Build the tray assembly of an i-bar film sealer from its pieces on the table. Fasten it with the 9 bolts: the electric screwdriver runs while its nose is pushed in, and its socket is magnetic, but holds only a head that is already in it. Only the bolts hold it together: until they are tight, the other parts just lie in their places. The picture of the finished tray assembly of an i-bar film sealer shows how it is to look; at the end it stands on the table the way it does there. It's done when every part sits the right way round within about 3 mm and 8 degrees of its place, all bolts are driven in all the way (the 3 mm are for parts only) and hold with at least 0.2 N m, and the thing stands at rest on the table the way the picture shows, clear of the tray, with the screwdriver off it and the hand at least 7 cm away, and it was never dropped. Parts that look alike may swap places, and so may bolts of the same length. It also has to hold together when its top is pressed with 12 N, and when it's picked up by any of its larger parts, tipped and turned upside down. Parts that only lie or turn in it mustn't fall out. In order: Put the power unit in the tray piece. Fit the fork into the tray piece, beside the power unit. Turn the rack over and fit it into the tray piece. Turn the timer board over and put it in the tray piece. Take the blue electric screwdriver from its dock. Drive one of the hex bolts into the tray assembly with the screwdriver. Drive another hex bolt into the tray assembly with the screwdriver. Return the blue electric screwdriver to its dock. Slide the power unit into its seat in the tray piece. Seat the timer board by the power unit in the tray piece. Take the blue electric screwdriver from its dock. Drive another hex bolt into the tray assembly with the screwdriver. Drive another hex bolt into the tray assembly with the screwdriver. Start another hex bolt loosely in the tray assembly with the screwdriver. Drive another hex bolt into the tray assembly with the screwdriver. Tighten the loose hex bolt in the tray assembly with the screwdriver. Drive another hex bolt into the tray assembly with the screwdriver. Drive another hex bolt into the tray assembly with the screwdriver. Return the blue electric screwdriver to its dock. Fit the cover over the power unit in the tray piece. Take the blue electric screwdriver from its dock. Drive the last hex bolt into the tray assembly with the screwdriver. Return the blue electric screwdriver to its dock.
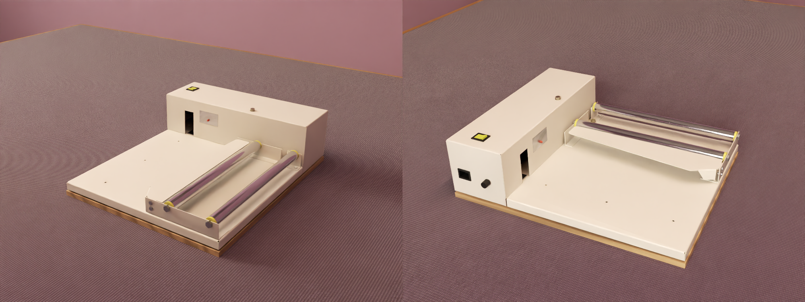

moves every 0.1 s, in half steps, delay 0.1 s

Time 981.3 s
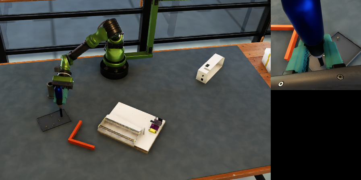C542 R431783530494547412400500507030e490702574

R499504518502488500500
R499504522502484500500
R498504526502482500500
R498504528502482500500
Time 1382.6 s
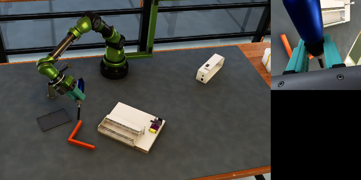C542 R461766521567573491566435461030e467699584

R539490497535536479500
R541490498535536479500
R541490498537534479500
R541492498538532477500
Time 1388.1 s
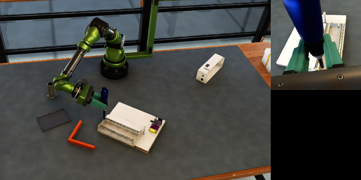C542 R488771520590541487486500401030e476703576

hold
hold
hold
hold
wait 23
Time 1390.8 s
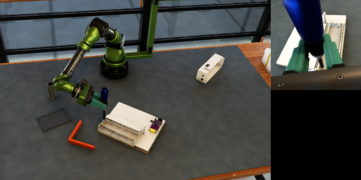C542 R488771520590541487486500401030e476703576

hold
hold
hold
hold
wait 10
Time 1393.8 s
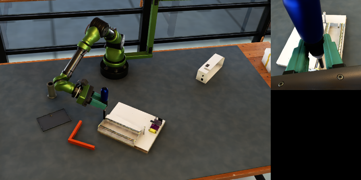C542 R488771520590541487486500401030e476703576

hold
hold
hold
hold
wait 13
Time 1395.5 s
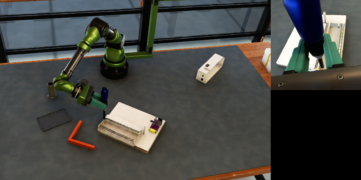C542 R488771520590541487486500401030e476703576

hold
hold
hold
hold
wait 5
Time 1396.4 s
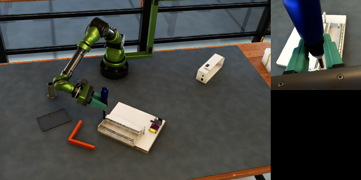C542 R488771520590541487486500401030e476703576

hold
hold
hold
hold
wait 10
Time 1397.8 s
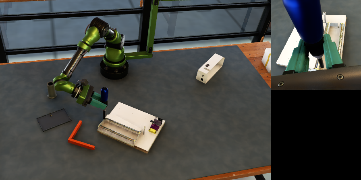C542 R488771520590541487486500401030e476703576

hold
hold
hold
hold
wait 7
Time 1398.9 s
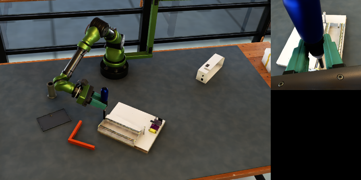C542 R488771520590541487486500401030e476703576

hold
R502500498
R504504499
R504510499
R504516499
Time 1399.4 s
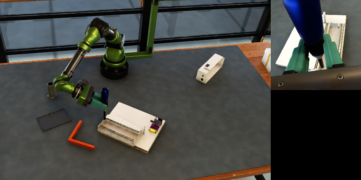C542 R488773520590541487486500401030e476703575

R502518500
R500518502
R498514502
R500508500
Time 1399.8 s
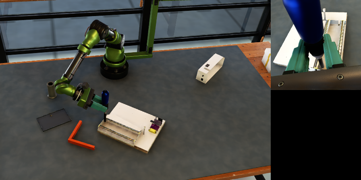C542 R489777520590541487486500401030e476705574

R500506498
R502504498
R502502500
R502500502
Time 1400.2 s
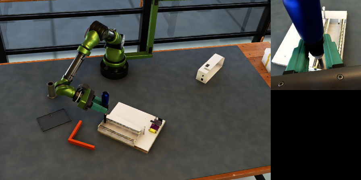C542 R489778520590541487486500401030e476706573

R499500504
R497500506
R495500503
R496500499
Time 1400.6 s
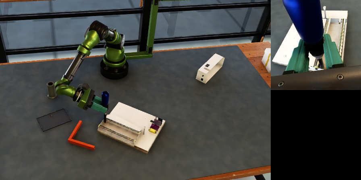C542 R489778520590541487486499401030e475705574

R499500496
R501498496
R502498498
R504498501
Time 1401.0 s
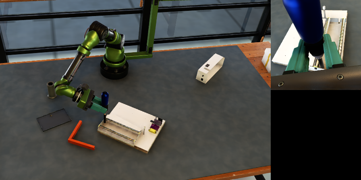C542 R489778520590541488486500401030e475706573

R501500504
hold
R496500501
R496498499
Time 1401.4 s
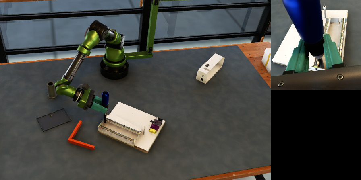C542 R489778520590541487486500401030e475706573

R498500498
R502502498
R502502498
hold
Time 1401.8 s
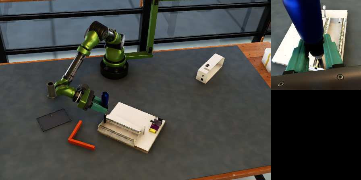C542 R489779520590541488486500401030e475706573

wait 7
R502500498
hold
R502498502
R500500502
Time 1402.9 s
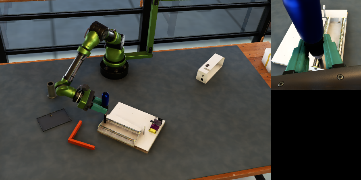C542 R489779520590541488486500401030e475706573

R496500499
R496500497
R501500496
R502500500
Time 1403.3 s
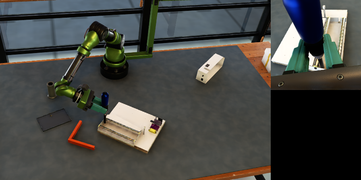C542 R489779520590541488486500401030e475706573

R504500503
R499500504
R495502503
R496502499
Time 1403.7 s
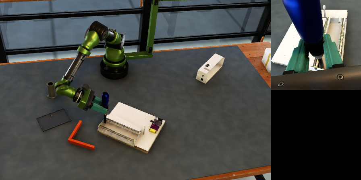C542 R489779520590541487486499401030e475706573

R501500496
R503500496
R504500501
R502500502
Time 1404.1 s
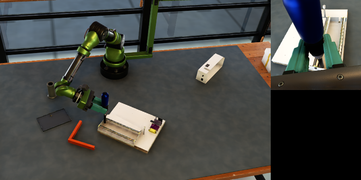C542 R489779520590541488487500401030e475706573

R499500504
R498500502
R498502498
R500502498
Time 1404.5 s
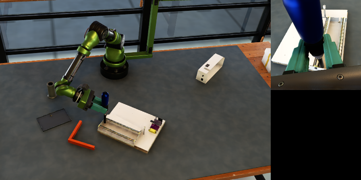C542 R489779520590541487486499401030e475706573

R504502501
R504502503
R501502504
R500502502
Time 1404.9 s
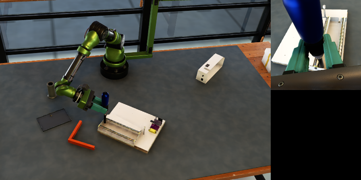C542 R489779520590541487486499401030e475706573

R500502500
R502504498
hold
R502504500
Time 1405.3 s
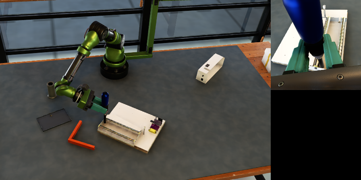C542 R489779520590541487486500401030e475706573

hold
hold
hold
hold
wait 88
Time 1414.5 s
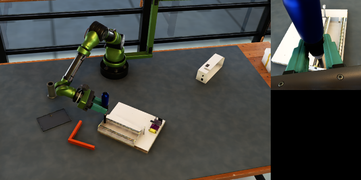C542 R489779520590541487486499401030e475706573

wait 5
R502506500
hold
R502506502
R502508502
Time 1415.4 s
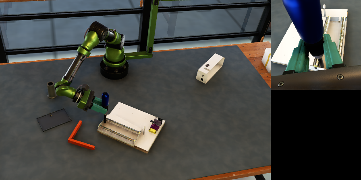C542 R489780520590541487486499401030e475706573

hold
hold
hold
hold
